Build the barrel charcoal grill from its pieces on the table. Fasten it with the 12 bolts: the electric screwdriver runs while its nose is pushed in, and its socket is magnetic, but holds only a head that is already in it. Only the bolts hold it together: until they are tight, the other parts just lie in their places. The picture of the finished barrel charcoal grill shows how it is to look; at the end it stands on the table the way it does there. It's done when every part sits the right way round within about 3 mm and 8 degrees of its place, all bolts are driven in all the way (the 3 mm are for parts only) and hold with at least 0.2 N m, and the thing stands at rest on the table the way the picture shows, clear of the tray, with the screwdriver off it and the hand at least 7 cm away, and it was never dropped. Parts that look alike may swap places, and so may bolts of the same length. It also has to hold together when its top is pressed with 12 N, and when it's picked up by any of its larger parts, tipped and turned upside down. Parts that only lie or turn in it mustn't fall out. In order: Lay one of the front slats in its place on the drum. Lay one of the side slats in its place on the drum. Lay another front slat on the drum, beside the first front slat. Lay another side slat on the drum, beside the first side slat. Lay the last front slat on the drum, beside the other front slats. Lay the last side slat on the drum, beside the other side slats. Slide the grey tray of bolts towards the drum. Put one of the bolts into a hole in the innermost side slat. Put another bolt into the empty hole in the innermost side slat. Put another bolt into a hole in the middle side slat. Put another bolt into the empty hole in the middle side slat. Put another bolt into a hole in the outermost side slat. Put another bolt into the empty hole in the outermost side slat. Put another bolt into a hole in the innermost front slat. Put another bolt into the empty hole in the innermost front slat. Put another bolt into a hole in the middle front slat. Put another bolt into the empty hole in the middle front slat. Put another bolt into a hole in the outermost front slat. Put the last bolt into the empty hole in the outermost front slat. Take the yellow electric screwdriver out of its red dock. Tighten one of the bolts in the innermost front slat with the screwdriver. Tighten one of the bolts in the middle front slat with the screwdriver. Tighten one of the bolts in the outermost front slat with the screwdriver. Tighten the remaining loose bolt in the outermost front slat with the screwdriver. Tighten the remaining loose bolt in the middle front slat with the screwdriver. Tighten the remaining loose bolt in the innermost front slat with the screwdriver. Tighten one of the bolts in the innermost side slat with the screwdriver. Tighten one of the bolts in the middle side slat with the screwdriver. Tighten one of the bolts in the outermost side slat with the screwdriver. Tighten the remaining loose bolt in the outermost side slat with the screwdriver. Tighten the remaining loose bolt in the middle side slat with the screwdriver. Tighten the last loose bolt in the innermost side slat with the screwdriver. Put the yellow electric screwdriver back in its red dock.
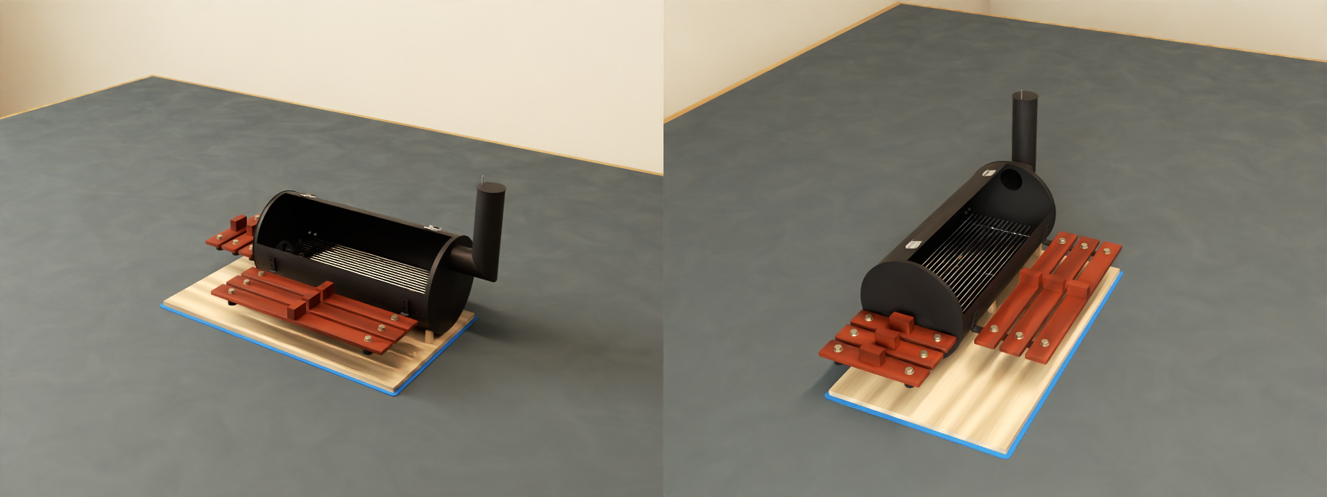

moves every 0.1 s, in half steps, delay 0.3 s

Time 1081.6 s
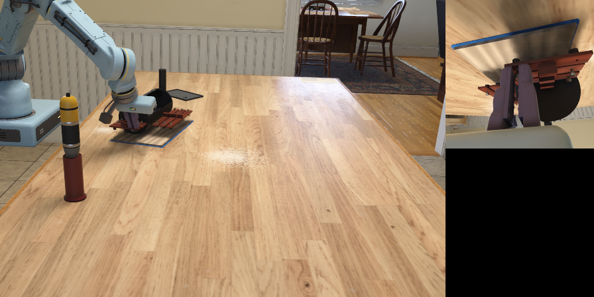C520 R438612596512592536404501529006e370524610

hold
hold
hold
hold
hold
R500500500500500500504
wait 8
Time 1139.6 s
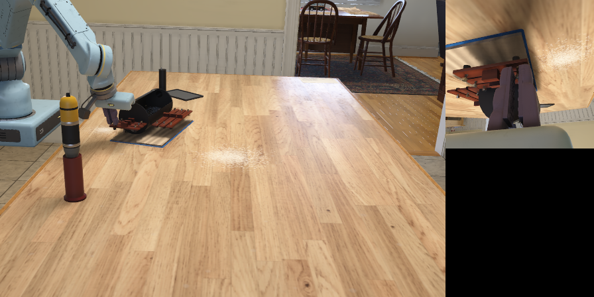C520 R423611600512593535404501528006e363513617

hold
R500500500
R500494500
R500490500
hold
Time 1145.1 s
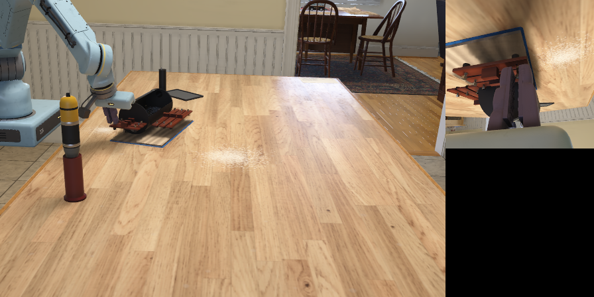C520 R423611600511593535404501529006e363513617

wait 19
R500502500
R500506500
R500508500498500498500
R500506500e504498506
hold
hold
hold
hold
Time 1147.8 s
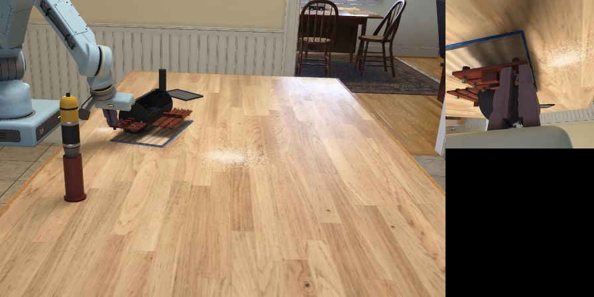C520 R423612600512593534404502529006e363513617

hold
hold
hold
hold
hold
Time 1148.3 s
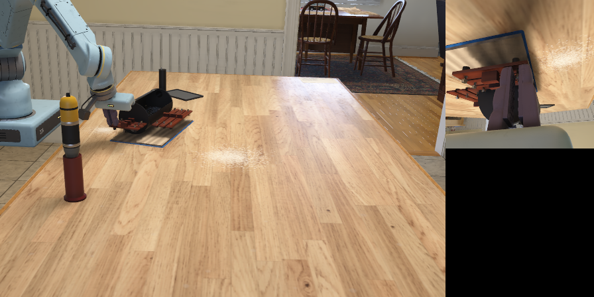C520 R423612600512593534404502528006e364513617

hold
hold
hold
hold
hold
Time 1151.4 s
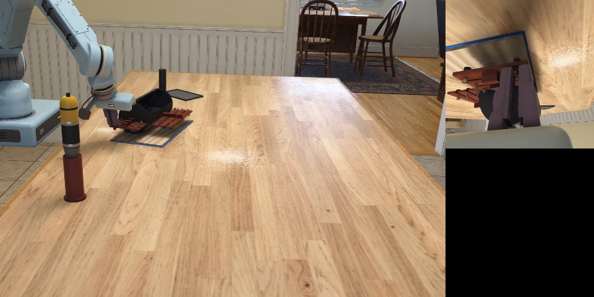C520 R423612600511593534404501528006e364513618

hold
hold
hold
hold
hold
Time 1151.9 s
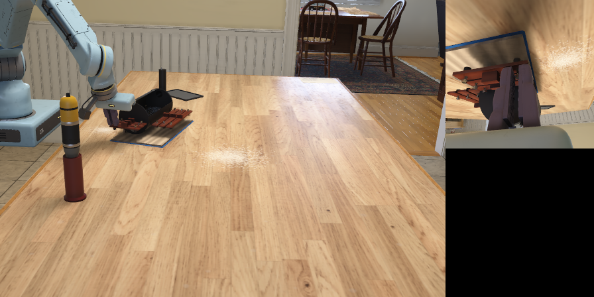C520 R423612600511593534404501528006e364513618

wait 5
R500500500500500500504
hold
hold
hold
hold
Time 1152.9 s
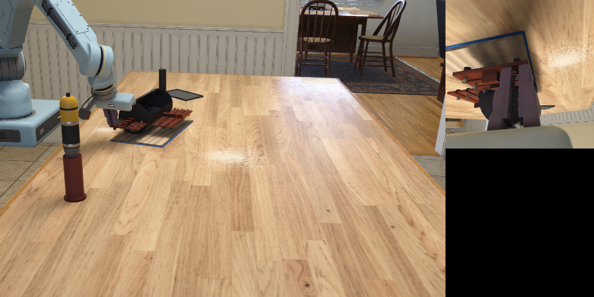C520 R423612600511593534404501528009e364513618

hold
hold
hold
hold
hold
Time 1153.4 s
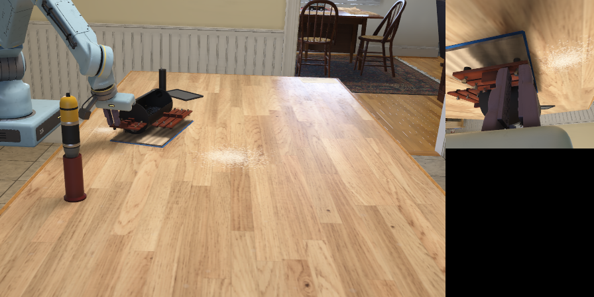C520 R423612600511593534404501528010e364513618

hold
hold
hold
hold
hold
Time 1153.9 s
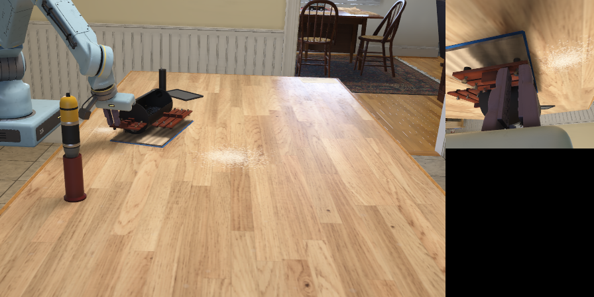C520 R423612600511593534404501528010e364513618

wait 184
R498492500
R498474500
R498466498498500500500
R498472494496502500500
R498470488492504502500
R497456478488506504500
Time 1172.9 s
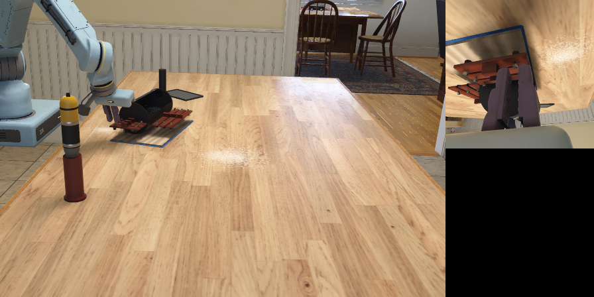C520 R423608600511594533404502528010e363512619

R497442468484506507540
R495430456482508507540
R492426448480510509539
R492428442478510509500
R494434442480508509500
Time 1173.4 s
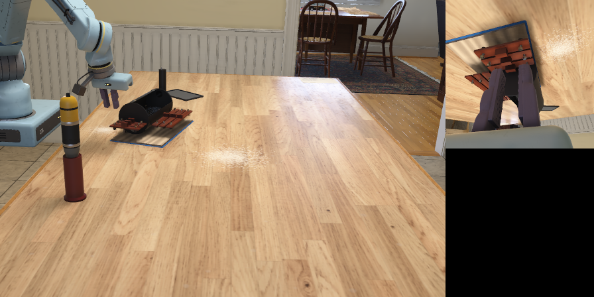C520 R422594593509597521406502534032e360505626

R492442446482508509500
R495456458486506506500
R495470472492504504500
R497486484496502502500
R500496494498500502500
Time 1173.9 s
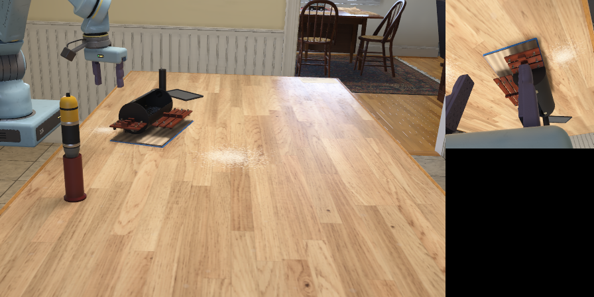C520 R420577578503600503409501541056e361503630

hold
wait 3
R500500500
hold
B500497500
B501487500
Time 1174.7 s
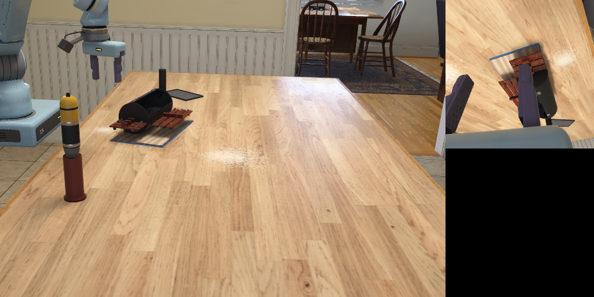C520 R420575576501600501409501542056e361504629

B501473500
B501460501
B502450501
B502444501
B501443500
B501445500
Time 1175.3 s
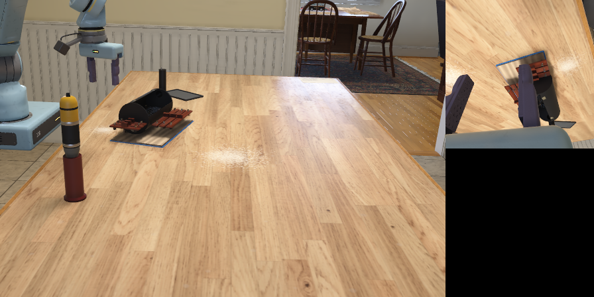C520 R419575563501600501409501542056e361504613

B502451501
B501460501
B500472500
B501486500
hold
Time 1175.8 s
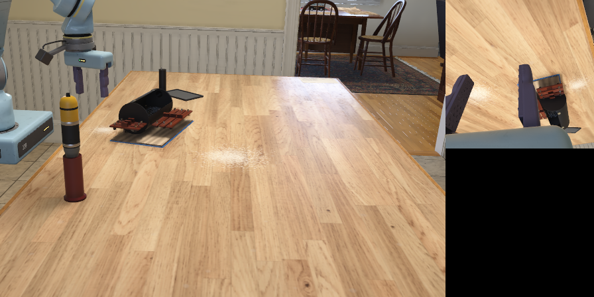C520 R419575534501600502409501541056e360504585

hold
hold
hold
hold
hold
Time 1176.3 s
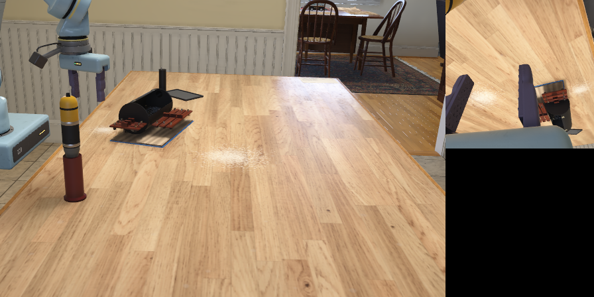C520 R418575529501600501409501541056e360504582

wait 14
R500498498
R500490494498502502500
R498480488494504502500
R495466478488504504500
R491454464484506509500
R488452450482510511500
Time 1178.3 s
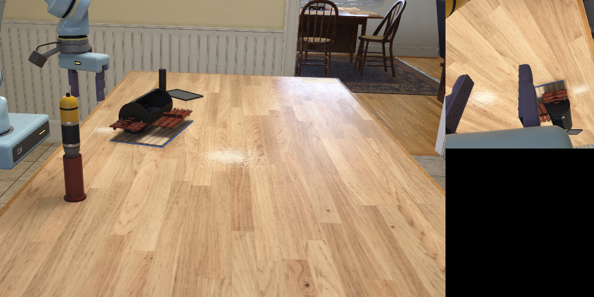C520 R418574528501600501409500542056e360504582

R488458442480510511500
R488472442480510511500
R488486450484508511500
R491500464488506506500
R493506478492504504500
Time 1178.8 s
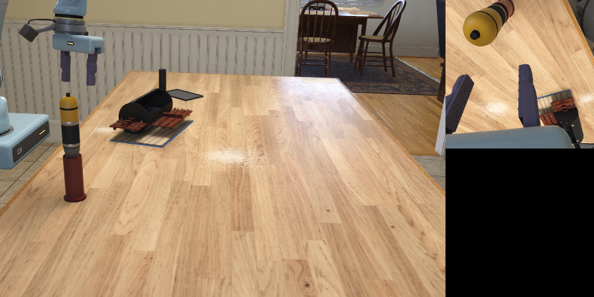C520 R416562516492599485413500549056e363506581

R498504492
hold
hold
hold
hold
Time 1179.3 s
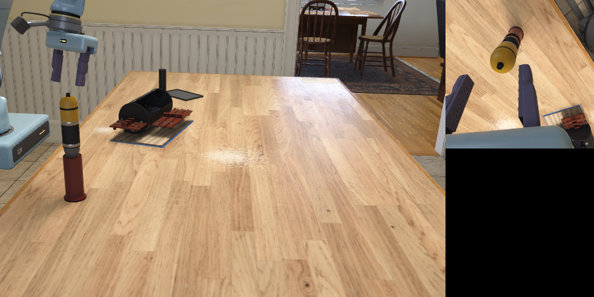C520 R414562509487597478415500552056e365508580

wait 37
R500502498
R500512496
R502538494
R504570490500500502500e503514480
R504588490
R502580494e499516476
R502552500500500498500
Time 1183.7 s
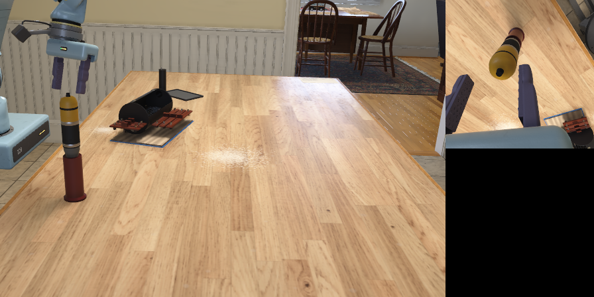C520 R414570508486596478415500552056e366509577

R500520500
hold
hold
hold
hold
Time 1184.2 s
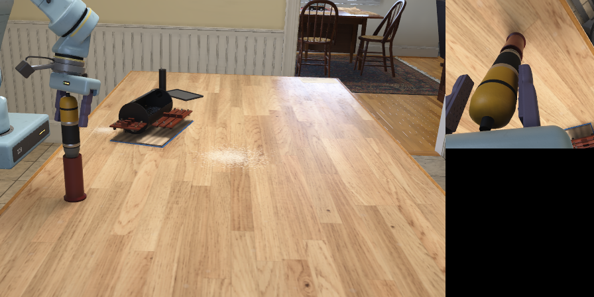C520 R415582507486597478415500553056e366512574

hold
hold
R500500500500500500460
R500500500500500500460
R500500500500500500460
R500500500500500500463
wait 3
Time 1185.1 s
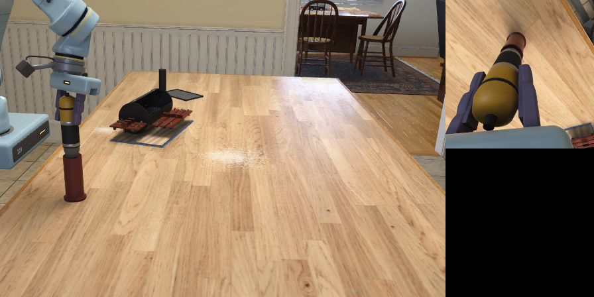C520 R415582507487597478415500552036e366512574

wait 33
R498498502
R498494500
R498486500
R498472500
R500458500
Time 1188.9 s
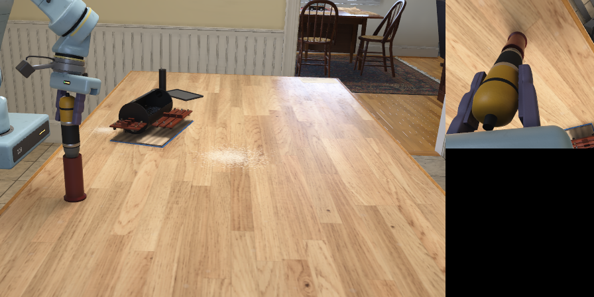C520 R415582507487597478415501552036e366512574

R502442500
R502428500
R502420500
R502418504500498500500
R503422518500492500500
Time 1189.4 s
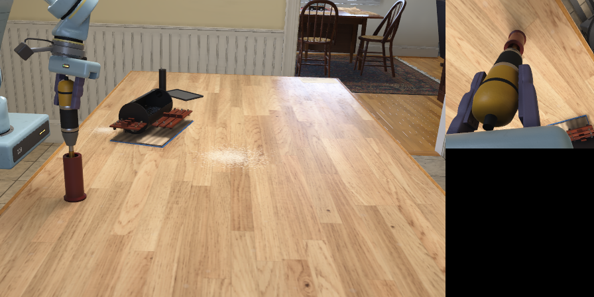C520 R415571507486597478415500552036e365510575

R503432538500488500500
R506448562500482498500
R507466580500476498500
R505478592500472500500
R507488600500472500500
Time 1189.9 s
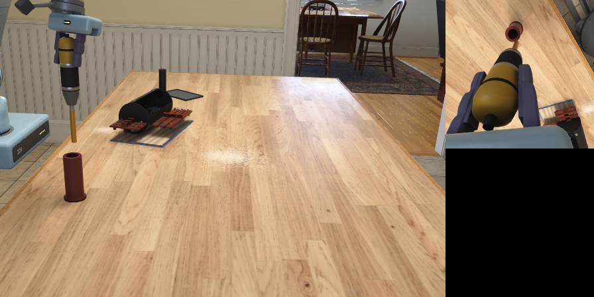C520 R416551515489597477410500544036e362504583

R508496604500472500500
R507500602500472500500
R507502602500472500500
R507502602500472498500
R508502604500470498500
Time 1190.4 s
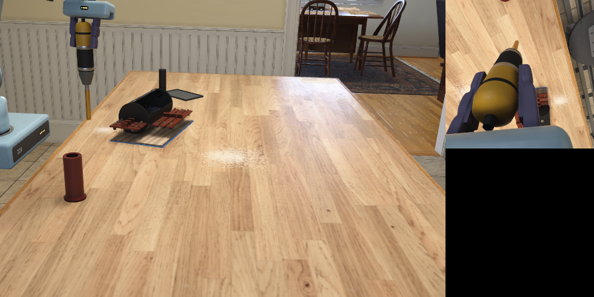C520 R417548539494597475402500521036e354495596

R507504602500472500500
R509506602500472500500
R509508596500472500500
R507512600502470500500
R505514600502472500500
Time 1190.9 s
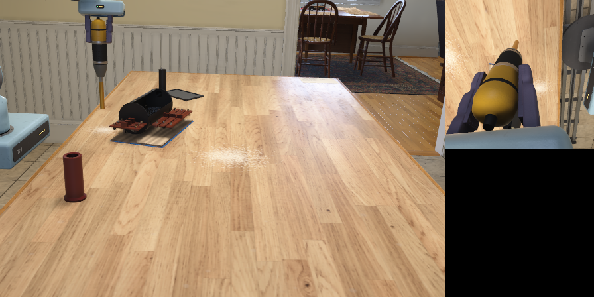C520 R420550567502596473400500494036e345488611

R507516600500472500500
R509520598500472500500
R507522588500474500500
R504522572500478498500
R504518552502484498500
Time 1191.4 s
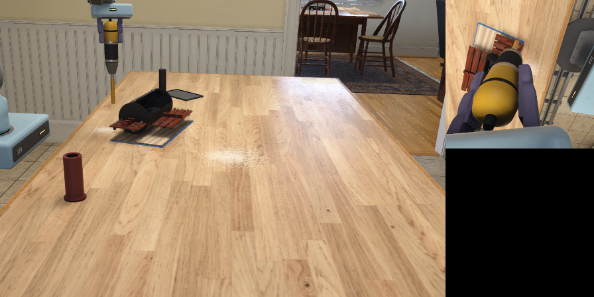C520 R422555597509596475407500464036e339486620

R503512534502490500500
R501504516
R500500504
R500498500
hold
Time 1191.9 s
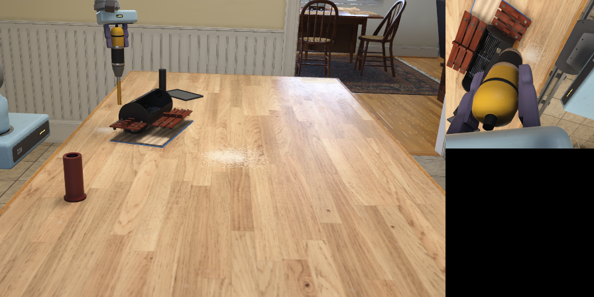C520 R423560610512597477412500452036e339485622

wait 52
R500498500
R502504498
R510520494502500504500
R518538491502500508500
R518544491502500508500
R512532494502500506500
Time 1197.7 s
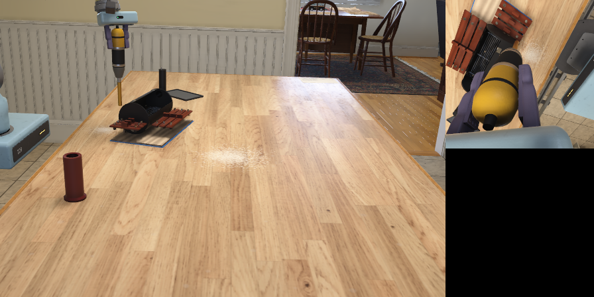C520 R424561609512597477412500452036e340485622

hold
R500500500
R498498502
hold
hold
